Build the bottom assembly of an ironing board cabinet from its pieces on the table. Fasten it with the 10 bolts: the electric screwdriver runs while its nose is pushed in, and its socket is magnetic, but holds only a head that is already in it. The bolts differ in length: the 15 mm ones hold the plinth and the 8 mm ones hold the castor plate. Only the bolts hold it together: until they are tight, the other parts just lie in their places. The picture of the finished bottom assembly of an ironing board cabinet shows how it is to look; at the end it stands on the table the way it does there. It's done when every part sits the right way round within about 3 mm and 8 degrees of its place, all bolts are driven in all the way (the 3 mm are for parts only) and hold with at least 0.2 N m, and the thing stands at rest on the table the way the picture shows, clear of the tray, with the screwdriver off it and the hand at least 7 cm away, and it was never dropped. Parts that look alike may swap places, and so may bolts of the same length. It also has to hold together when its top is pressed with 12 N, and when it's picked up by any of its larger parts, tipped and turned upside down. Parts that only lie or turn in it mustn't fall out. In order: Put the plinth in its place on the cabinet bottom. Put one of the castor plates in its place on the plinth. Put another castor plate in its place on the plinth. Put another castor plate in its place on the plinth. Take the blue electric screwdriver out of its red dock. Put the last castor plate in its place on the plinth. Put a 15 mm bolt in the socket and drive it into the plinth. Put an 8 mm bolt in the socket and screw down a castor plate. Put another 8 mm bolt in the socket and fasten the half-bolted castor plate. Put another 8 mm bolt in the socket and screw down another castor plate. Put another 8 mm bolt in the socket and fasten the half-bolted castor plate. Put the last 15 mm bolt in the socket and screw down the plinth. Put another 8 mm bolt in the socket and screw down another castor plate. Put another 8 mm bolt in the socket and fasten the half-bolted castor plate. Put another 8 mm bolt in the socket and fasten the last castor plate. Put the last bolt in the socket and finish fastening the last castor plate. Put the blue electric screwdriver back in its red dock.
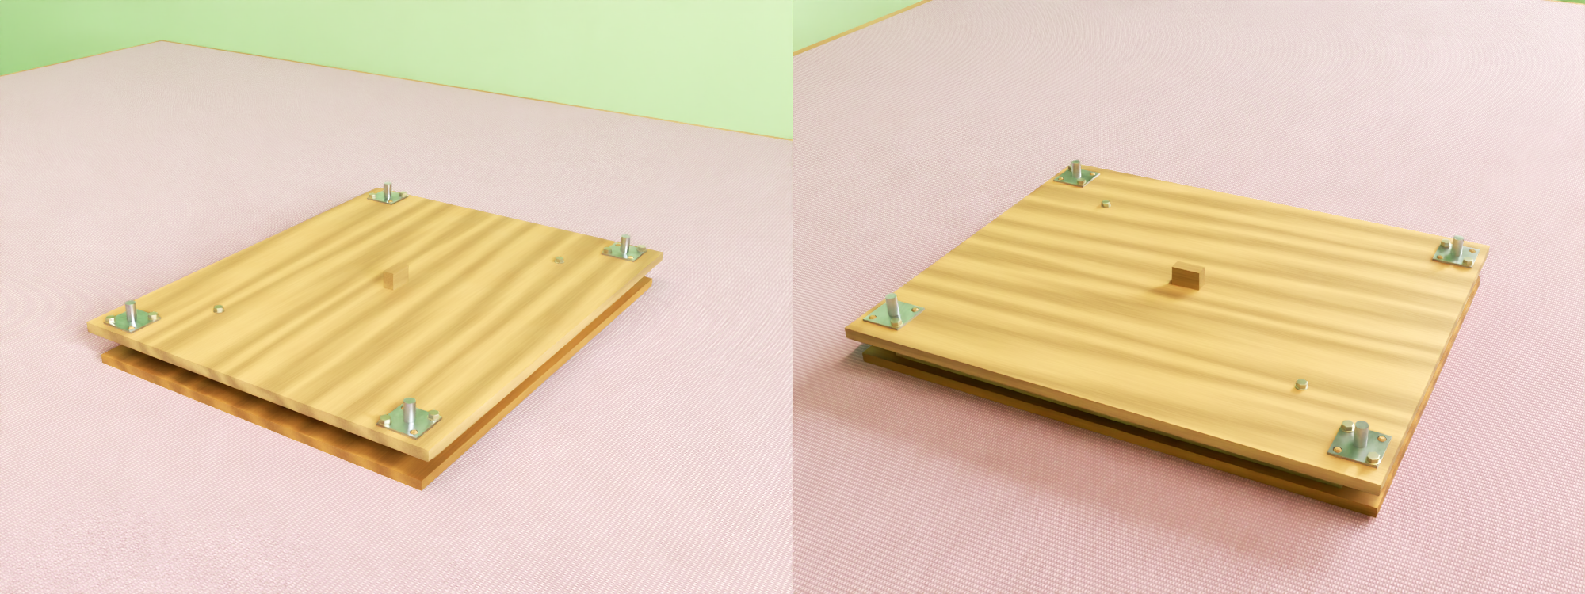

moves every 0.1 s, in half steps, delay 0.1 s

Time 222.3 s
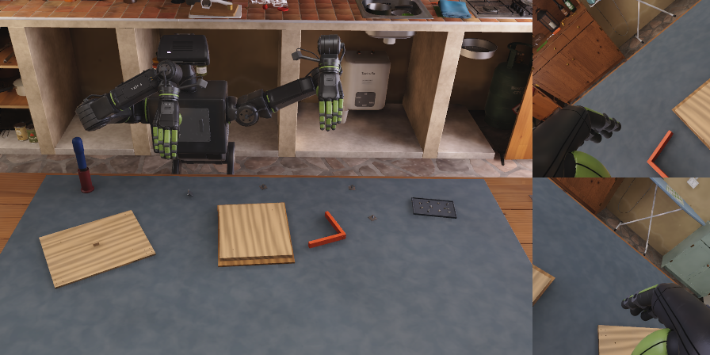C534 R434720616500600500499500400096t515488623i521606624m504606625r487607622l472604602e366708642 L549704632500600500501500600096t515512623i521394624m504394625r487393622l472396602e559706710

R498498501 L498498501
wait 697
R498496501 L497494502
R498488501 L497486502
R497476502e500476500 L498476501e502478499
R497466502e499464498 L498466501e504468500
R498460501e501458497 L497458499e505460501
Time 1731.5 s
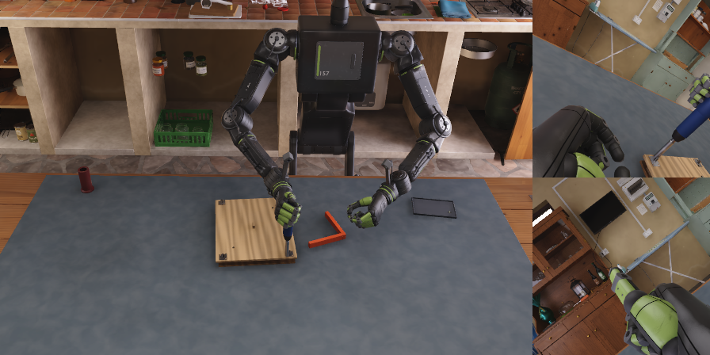C534 R534742555574512434438477425000t565595580i523540564m505541570r489539571l471544570e480729669 L568768589406533496496500600000t517464606i519442608m506456574r490460566l478461559e655737676

hold
hold
hold
hold
hold
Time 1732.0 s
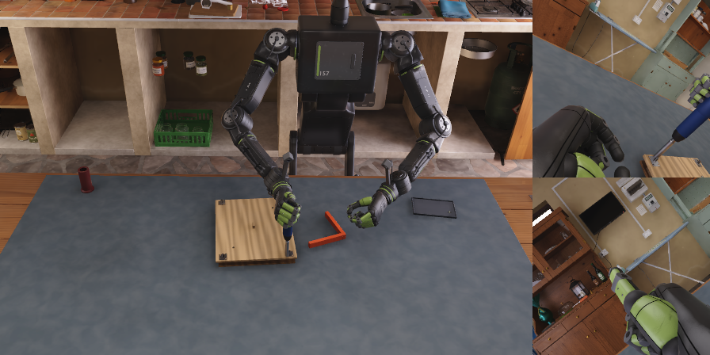C534 R534742554574512434437477426000t565595580i523540564m505541570r489539571l471544570e480729669 L568768589406533496496500600000t517464606i519442608m506456574r490460566l478461559e655737676

hold
R500506507
R500504507
R499498505
R500494504
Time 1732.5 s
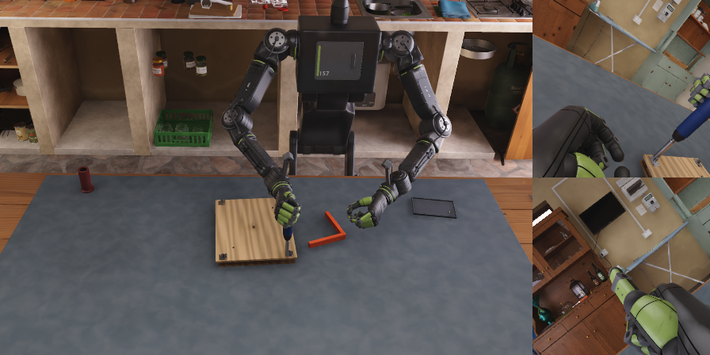C534 R534741555574512434437477426000t565595580i523540564m505541570r489539571l471544571e480729670 L568769589406533496496500600000t517464606i519442608m506456574r490460566l478461559e655737676

R500488504
R499482505
R500472504
R500462504
R500470504
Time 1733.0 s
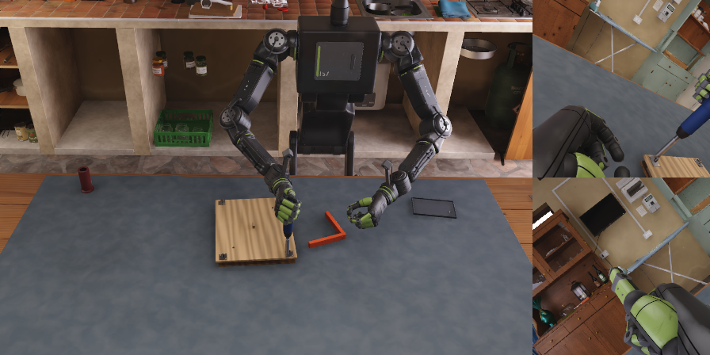C534 R534737555574511434437477426000t565595580i522540564m505541570r489539571l471544570e478728670 L568769589406533496496500600000t517464606i519442608m506456574r490460566l478461559e656737676

R499482503
hold
hold
R501496502
hold
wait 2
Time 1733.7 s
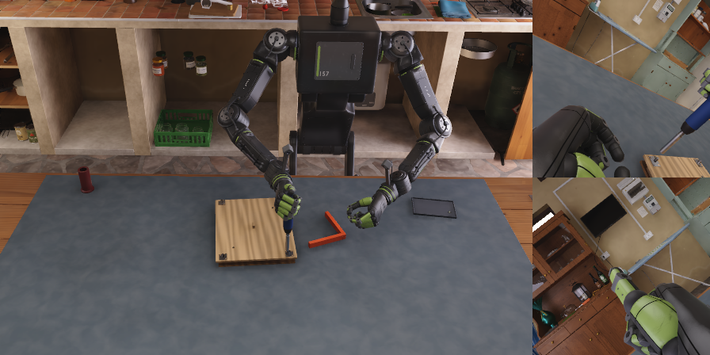C534 R534734555574511434437477426000t565595580i522540564m505541570r489539571l471544570e477727670 L568769589406533496496500600000t517464606i519442608m506456574r490460566l478461559e656737676

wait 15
Lt500500501i500500501
Lt500505507i498493509
Lt500520516i496477517
Lt499536516i497462514
Lt500536509i499466505
Lt499526501i501477498
Lt498514498
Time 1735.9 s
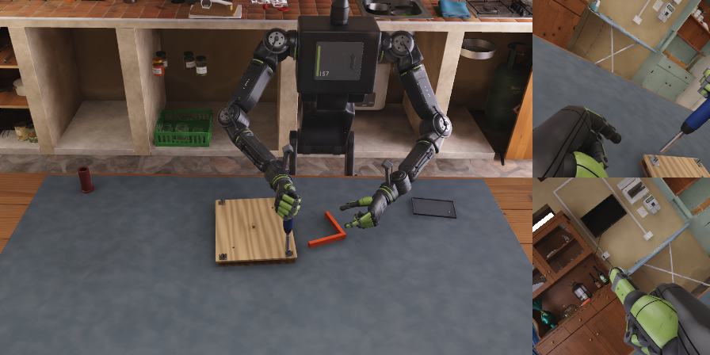C534 R534734555574511434437477426000t565595580i522540564m505541570r489539571l471544570e477727670 L568769589406533496496500600059t517502625i515401625m506456574r490460566l478461559e656737676

Li500496499
Li500499500
hold
Lt500501500
Lt500486502i500515502
Lt500482502i500518502
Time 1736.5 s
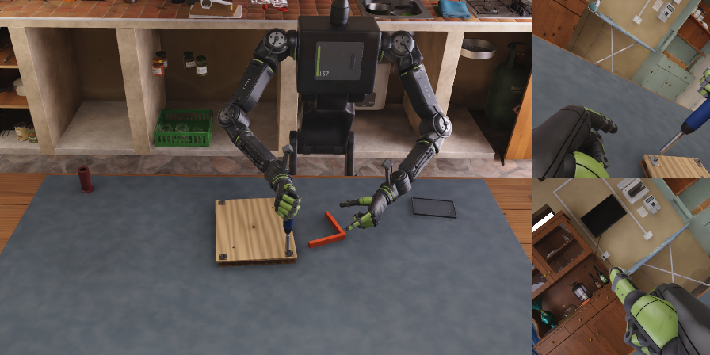C534 R534734555574511434437477426000t565595580i522540564m505541570r489539571l471544570e477727670 L568769589406533496496500600071t515512623i515395624m506456574r490460566l478461559e656737676

Li500515501
Lt500490500i500512500
Lt500488500i500511500
Lt500488500i500511500
Lt500490500i500512500
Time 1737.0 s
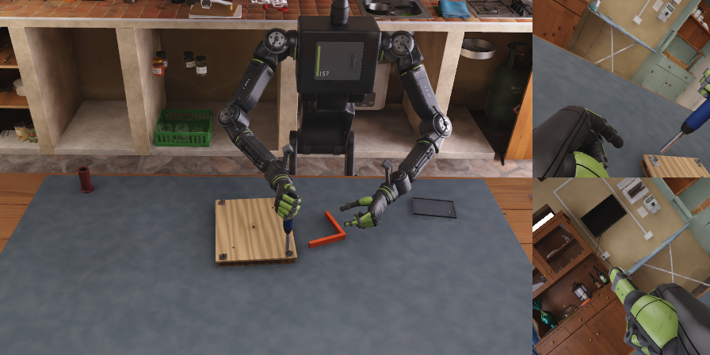C534 R534734555574511434437477426000t565595580i522540564m505541570r489539571l471544570e477727670 L568769589406533496496500600034t515487625i515421626m506456574r490460566l478461559e656737676

Lt500491500i500512500
Lt500491500i500513500
Lt500489500i500512500
Lt500488500i500507500
Lt500493498i501508498r500500499
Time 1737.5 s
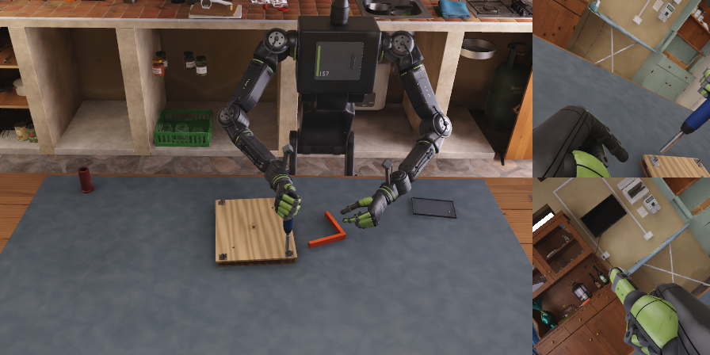C534 R534734555574511434437477426000t565595580i522540564m505541570r489539571l471544570e477727670 L568769589406533496496500600012t515474625i515438626m507456574r490460566l478461559e656737676

Lt502480493i504521492m500500497r500500497l501500498
Lt504472487i506529485
Lt503478490i504520489m500500497r500500497l501499497
Lt503482492i503516491m500500497r500500497
Lt503485494i503514493m500500497r500500497l501500498
